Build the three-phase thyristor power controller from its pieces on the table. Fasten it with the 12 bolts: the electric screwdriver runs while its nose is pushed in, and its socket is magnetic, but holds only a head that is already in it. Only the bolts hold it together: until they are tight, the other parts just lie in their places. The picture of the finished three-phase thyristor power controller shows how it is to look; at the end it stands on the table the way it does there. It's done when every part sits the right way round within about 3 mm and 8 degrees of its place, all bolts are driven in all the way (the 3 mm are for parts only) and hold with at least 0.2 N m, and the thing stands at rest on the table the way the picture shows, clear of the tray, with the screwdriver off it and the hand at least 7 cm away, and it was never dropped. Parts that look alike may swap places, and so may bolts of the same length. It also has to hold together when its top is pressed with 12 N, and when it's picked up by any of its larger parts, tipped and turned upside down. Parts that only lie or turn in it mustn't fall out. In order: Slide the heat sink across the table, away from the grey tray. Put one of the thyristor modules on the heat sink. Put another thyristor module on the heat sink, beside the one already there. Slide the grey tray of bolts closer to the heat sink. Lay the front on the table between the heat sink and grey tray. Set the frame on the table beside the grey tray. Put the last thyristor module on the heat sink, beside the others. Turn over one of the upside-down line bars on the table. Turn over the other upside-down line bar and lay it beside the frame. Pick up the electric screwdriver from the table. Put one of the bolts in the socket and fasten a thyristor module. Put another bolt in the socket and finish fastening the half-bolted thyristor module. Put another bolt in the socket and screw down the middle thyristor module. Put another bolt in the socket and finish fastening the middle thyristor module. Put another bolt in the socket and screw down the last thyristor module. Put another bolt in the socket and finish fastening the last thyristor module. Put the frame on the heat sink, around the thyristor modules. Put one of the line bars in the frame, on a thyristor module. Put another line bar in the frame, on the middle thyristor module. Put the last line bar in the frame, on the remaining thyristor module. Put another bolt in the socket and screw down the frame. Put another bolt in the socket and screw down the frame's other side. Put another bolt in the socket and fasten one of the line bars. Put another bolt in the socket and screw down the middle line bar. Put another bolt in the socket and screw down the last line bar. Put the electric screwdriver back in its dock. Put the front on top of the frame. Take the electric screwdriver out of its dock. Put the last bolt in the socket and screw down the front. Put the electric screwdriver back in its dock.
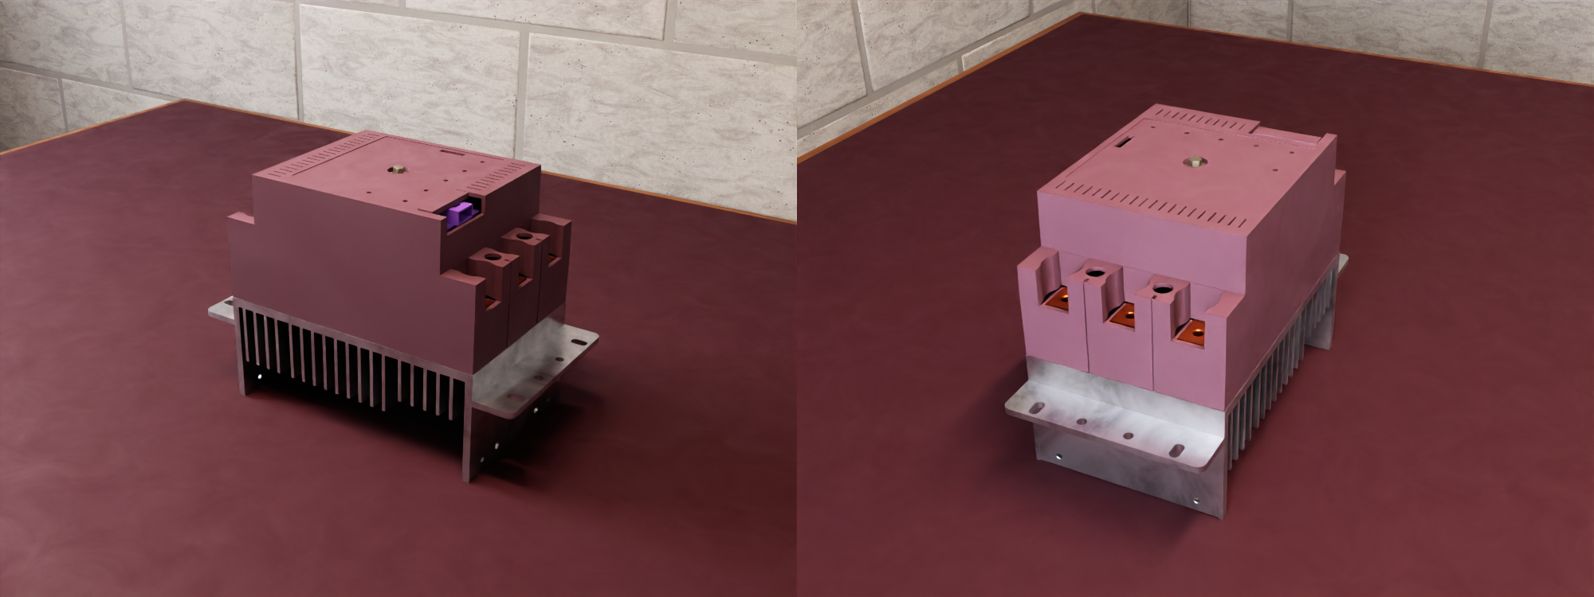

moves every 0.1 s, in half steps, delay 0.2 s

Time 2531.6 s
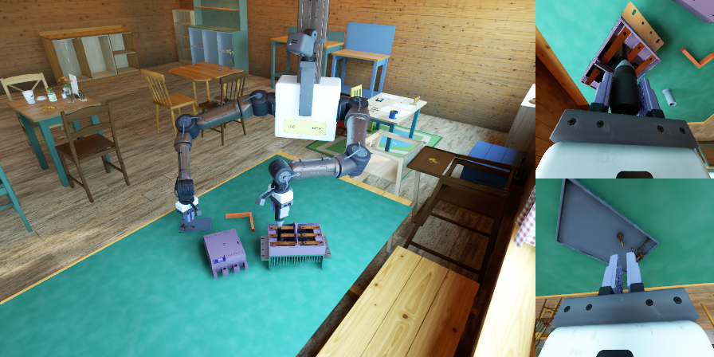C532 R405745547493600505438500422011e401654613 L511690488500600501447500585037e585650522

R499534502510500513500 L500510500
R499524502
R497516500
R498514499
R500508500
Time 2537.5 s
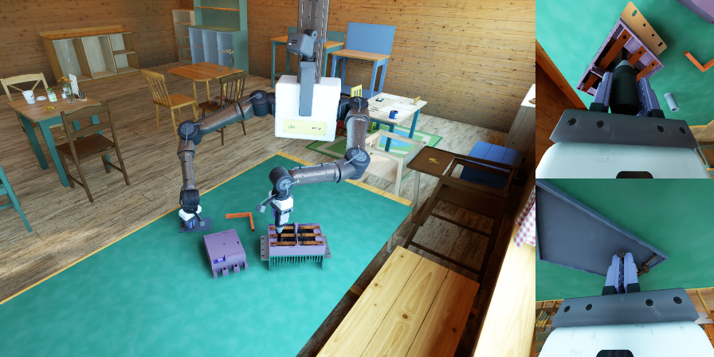C532 R404755547483598513438499422004e405659605 L511698488500600501447499585037e586654523

R498434499
R500436500
R499464502 L500510500
R500492503
L502510501
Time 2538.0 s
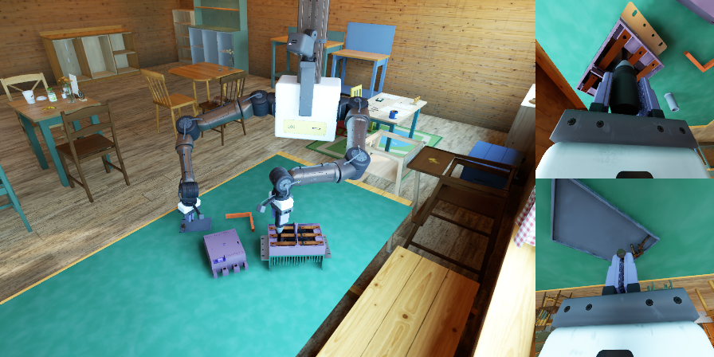C532 R404743547483598512438499422004e402653609 L511698488500600501447499585037e586654523

hold
L500510500
R500500500
L500510500
hold
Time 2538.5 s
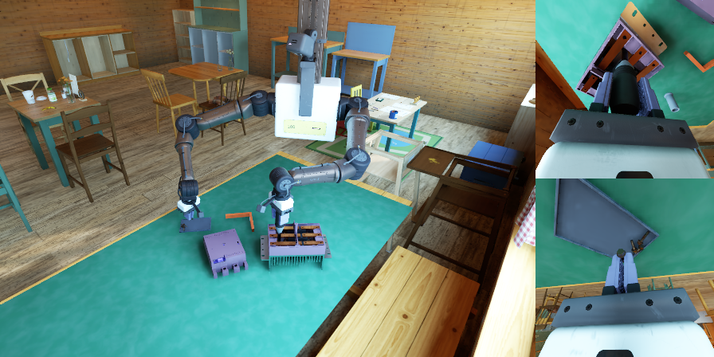C532 R404742547483598513438499422004e402653610 L511698488500600501447499585037e586654523

L502510501
hold
L500512500
hold
hold
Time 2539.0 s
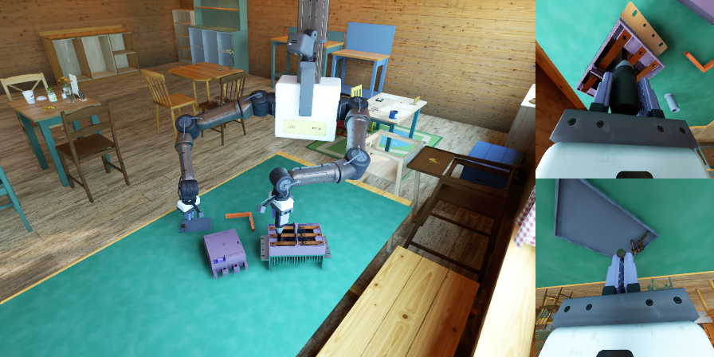C532 R404742547483598513438499422004e402653609 L511698488500600501447499585037e586655523

hold
hold
hold
hold
hold
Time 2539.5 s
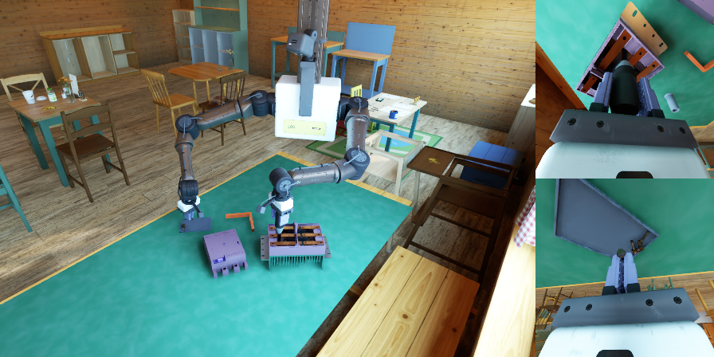C532 R405742547483598513438499422004e402653609 L511699488500600501447499585037e586655523

hold
hold
hold
hold
hold
